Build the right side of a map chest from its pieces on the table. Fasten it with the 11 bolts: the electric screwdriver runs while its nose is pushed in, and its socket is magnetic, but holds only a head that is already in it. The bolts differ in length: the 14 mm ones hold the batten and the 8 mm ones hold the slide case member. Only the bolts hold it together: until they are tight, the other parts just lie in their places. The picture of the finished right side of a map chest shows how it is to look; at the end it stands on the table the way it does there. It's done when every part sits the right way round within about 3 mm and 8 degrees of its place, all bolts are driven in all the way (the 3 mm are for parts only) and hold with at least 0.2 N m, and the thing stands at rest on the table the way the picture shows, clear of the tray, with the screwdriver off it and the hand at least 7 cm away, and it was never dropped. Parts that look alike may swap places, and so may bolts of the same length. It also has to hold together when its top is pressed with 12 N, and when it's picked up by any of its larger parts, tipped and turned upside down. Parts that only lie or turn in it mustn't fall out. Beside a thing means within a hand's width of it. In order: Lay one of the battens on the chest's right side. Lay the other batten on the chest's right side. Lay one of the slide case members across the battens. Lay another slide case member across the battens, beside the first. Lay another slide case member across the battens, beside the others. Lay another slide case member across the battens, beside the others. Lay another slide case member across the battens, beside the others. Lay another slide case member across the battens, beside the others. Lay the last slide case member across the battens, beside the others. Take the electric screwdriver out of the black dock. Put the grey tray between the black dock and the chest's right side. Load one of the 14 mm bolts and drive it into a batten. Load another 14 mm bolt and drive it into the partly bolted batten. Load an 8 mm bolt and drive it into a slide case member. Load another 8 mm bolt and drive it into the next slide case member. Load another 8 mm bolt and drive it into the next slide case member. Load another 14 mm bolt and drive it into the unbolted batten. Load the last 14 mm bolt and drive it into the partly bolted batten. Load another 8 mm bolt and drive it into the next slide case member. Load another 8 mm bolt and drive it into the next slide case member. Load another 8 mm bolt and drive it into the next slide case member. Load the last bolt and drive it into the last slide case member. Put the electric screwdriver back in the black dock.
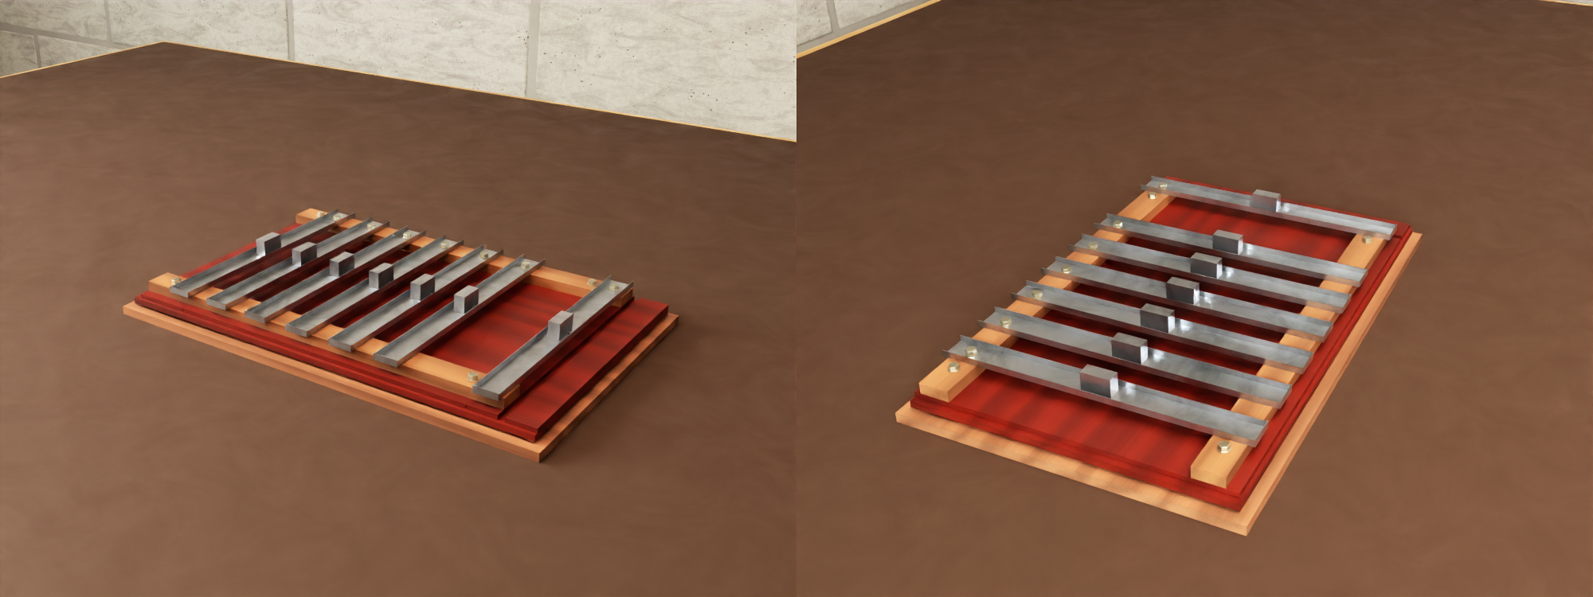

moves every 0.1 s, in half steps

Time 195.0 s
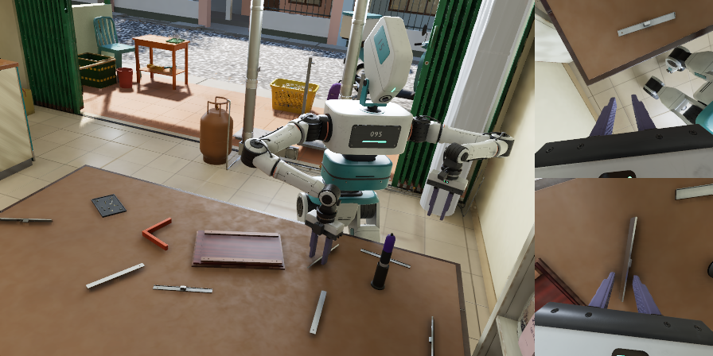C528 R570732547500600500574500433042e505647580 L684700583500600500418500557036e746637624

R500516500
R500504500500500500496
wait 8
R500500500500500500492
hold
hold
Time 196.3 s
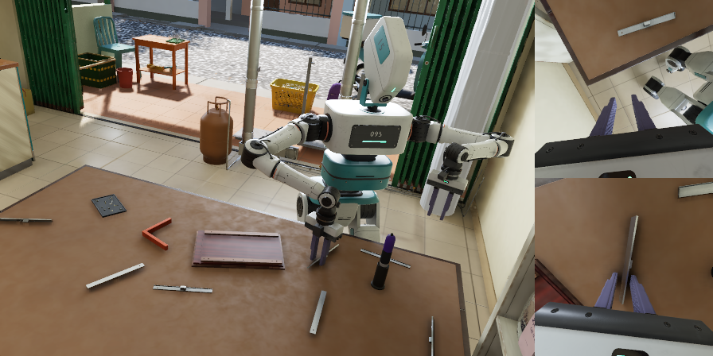C528 R570734547500600500574500433030e505647580 L684700583500600500418500557036e746637624

hold
R500500500500500500492
hold
R500500500500500500494
hold
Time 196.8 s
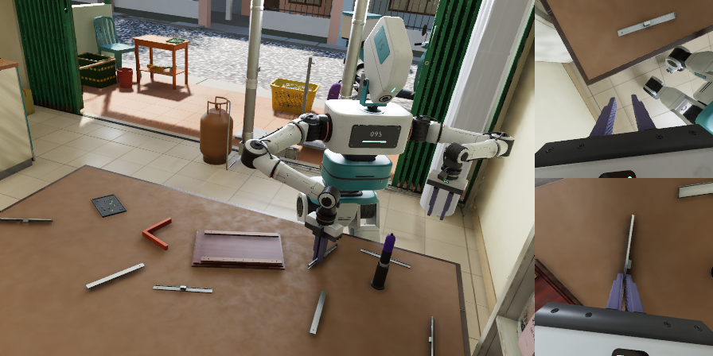C528 R570734547500600500574500433006e505647580 L684700583500600500418500557036e746637624

R500500500500500500497
hold
hold
hold
R500500500500500500497
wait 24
R500496500 L496498498501498502505
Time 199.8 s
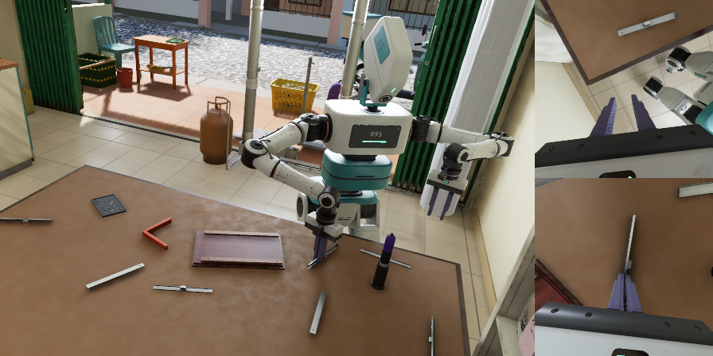C528 R570734547500600500574500433003e505647580 L684700583500600500418500557036e746637624

R500482500 L478490487501494510500
R500464500 L458480473501488520504
R500448500 L440472465504482526500
R506438500500498497500 L429466458505478530500
R525434502498488486500 L424464455506478534500
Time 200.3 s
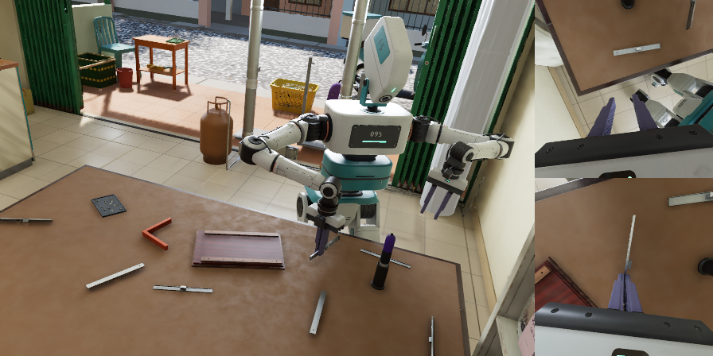C528 R570723547501600499575499434003e504644581 L671694576482598502413483546040e743637619

R546432505496478474500 L422462453507478536505
R569434506493468464500 L422460453509478535500
R586438507489462454500e479492521 L424460452510478533507
R591436511485460449500 L427462452512480535500e477506470
R593432512481460448500 L428460451513480534509
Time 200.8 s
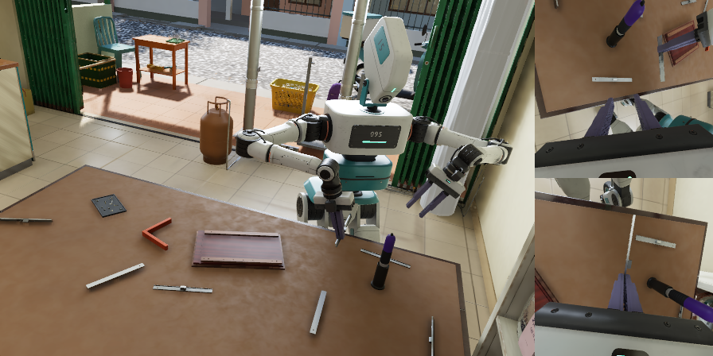C528 R589705549536593496585465460003e499640586 L650683563450587504416451524047e737639610

R590436512478462450500 L432462456513482531500
R580444510476468454500 L437468462512484529500
R563452506479476463500 L451472471510488523500
R545464503485482473500 L466480479507490518500
R524482500493490485500 L481490487504494510500
